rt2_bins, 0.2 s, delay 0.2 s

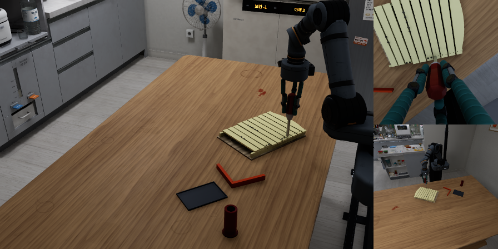R 416 -292 156, 0 -2 -100, -5 -100 2, 32. Base. Camera 192 1249 945, 34 -80 -49, -92 -39 -2

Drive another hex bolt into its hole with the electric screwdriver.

0 128 128 127 128 128 128 216 128 128 128
